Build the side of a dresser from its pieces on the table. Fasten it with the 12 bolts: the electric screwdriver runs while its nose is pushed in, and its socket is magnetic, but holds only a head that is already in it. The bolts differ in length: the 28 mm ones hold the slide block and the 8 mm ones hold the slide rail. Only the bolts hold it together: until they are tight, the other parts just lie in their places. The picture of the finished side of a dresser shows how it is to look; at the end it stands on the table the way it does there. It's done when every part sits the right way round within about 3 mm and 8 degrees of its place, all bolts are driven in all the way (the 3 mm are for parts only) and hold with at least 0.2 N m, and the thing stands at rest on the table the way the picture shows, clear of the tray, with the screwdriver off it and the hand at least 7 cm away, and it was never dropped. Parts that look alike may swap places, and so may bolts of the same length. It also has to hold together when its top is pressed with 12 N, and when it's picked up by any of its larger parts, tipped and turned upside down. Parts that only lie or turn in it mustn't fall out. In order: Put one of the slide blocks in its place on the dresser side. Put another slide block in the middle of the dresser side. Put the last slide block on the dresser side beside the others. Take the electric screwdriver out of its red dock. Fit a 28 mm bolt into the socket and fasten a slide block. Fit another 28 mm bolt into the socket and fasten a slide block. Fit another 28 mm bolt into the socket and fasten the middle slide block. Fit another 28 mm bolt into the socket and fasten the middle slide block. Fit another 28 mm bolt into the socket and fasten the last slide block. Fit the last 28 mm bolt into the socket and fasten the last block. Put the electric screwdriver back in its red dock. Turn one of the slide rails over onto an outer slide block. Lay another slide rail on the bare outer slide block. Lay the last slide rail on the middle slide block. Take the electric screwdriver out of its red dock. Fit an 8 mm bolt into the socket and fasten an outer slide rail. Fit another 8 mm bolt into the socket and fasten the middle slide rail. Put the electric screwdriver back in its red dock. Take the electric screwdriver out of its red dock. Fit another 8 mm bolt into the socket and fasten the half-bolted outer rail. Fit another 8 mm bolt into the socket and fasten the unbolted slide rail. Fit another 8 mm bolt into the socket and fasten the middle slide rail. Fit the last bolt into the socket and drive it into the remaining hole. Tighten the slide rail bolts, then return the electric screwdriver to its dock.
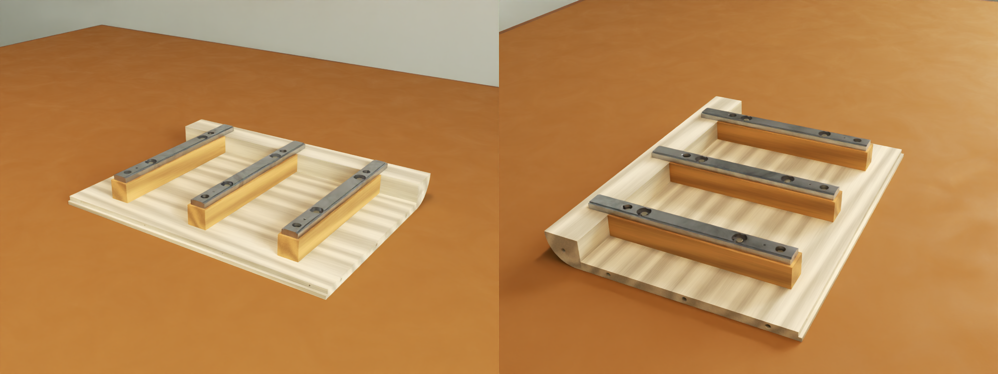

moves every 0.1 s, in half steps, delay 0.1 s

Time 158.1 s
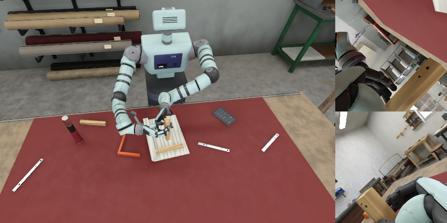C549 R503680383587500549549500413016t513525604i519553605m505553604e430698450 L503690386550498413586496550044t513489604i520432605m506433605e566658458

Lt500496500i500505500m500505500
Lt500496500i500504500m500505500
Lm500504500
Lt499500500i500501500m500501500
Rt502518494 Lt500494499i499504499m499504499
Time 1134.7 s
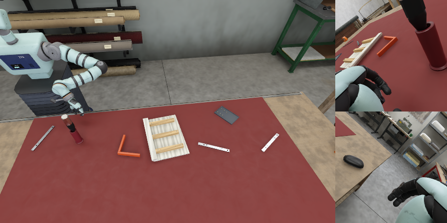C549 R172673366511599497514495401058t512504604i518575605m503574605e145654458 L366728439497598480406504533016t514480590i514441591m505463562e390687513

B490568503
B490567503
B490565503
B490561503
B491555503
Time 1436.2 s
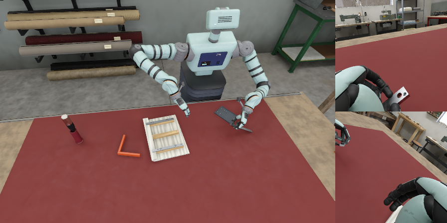C549 R534707430526596514546501411033t512517605i520562606m506563605e458646494 L607727421434575491490503599005t515473590i515448591m505462553e679716504

R599512490515504467500 L527464493497490531500
R601516486515504467500 L530466496497488531500
R598516487516502465500 L533468500495488531500
R596514491516502465500 L535468500493490530500
R596512491516504465500 L536472503493490530500
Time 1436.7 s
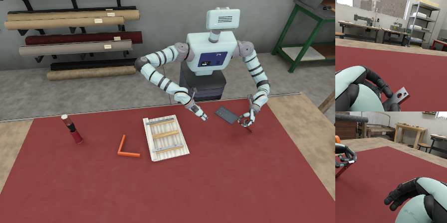C549 R562711426554580528545501411034t513516604i520563605m506563605e468655477 L615717419417552481479502598005t514473590i515448591m505462553e682719511

R598514492516504465500 L538476504492488532500
R596514491514504465500 L537480506490488531500
R594514492514504465500 L538482508491490529500
R593512494516504465500 L540484509491490529500
R594512496516504465500 L542486508491490529500
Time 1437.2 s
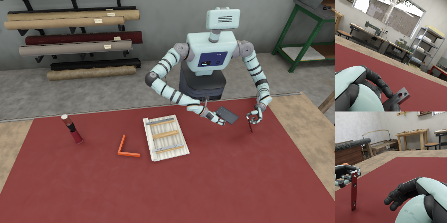C549 R589714423576554536543500410034t513516604i520563605m506563605e482672465 L625710419408525469469502595005t514473590i515448591m505462553e684723520

R594514496514504465500 L542488508490490531500
R596514491514506465500 L542490510489488530500
R597516489514506465500 L540494514489488528500i501507497e497510531
R593518487514506465500 L539494515489490528500
R584518489512506468500 L533492515488490526500
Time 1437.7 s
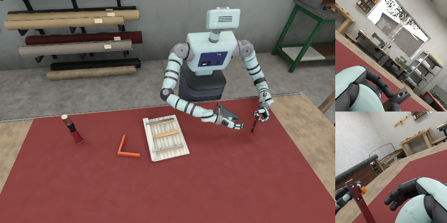C549 R617717421589521540541500409034t513516604i520563605m506563605e504702465 L637707421409496459459501591005t515473590i515448591m505462553e684726529

R573518494512506473500 L527488514490490522500
R550512496509504480500 L517484512493494516500t501493497i502508496
R524504500505504489500 L507482508496498509500
R505500502 L498484504
R499498502
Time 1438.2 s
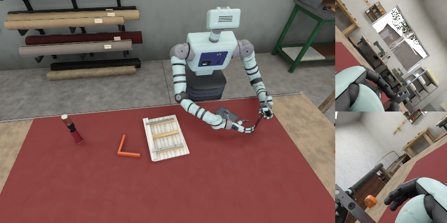C549 R631720419592501539539501408034t513516604i520563605m506563605e528718474 L643704424413480455454500589004t515472590i516448592m505462553e680730535

R497498501498500499500
hold
L498496504
hold
hold
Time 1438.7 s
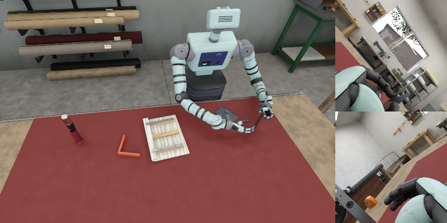C549 R631720419592501539539500408034t513516604i520563605m506563605e529718474 L643703424413480455454500589004t515471590i516448592m505462553e681730535

L497496501
hold
hold
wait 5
Lt501494498
Li501509495
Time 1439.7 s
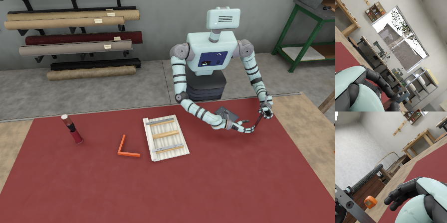C549 R631720419592501539539500408034t513516604i520563605m506563605e529718474 L643703424413480455454500589004t515471590i516448592m505462553e681730535

hold
hold
hold
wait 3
Lt500494498
R500496504500502500500
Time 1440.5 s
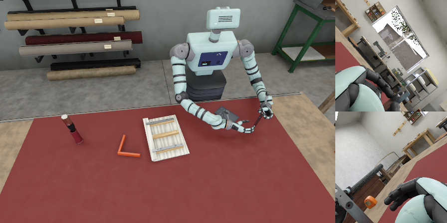C549 R631720419592501539539500408034t513516604i520563605m506563605e529718474 L643703424413480455454500589004t515472590i516448592m505462553e681730535

R506496507500506500500
R513496510500510500500
R520496514498516499500
R526496516498522499500
R529496518497528501500
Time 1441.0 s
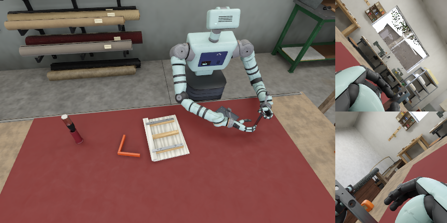C549 R635721420596501529529499404034t513516604i520563605m506563605e529719475 L643703424413480455454500589004t515472590i516448592m505462553e681730535

R529494518497528501500e504478482
R522496519498526499500
R519498517498522499500e513486491
R514498513500516500500
R507498508500510500500
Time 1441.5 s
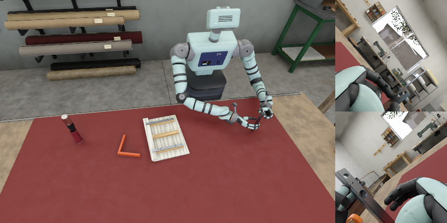C549 R642721424600501506506497400034t513516604i520563605m506563605e530715472 L643703424413480455454500589004t515472590i516448592m505462553e680730535

hold
R499496502
hold
Li501509494
hold
Lt501495499
